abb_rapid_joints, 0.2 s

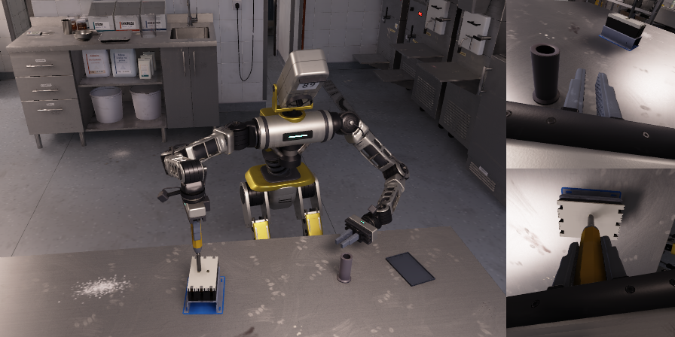R joints 92 59 -68 69 -98 112 96, 485 -450 1009, 0 0 -100, -100 -4 0, 28. L joints 25 43 -47 102 -59 28 -76, 457 45 849, 36 -92 -14, -93 -36 0, 15. Torso joints 344. Base. Camera 1625 -582 1864, -84 23 -49, 26 97 0
T_ROB_R: MoveAbsJ [91.8,59.3,-68.1,68.8,-98.0,112.4,95.6], vmax, fine, tool0;
T_ROB_R: g_MoveTo 27.5;
T_ROB_L: MoveAbsJ [25.0,43.4,-46.9,102.4,-58.6,27.9,-76.3], vmax, fine, tool0;
T_ROB_L: g_MoveTo 15.3;
Set_torso [343.9];
Set_base [0.0,0.0,0.0];

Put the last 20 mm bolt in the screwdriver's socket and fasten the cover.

T_ROB_R: MoveAbsJ [91.2,59.5,-68.3,68.9,-98.5,111.7,95.5], vmax, fine, tool0;
T_ROB_R: g_MoveTo 0.0;
T_ROB_L: MoveAbsJ [25.2,43.3,-47.0,102.2,-58.6,28.0,-76.1], vmax, fine, tool0;
Set_base [0.1,0.0,0.0];
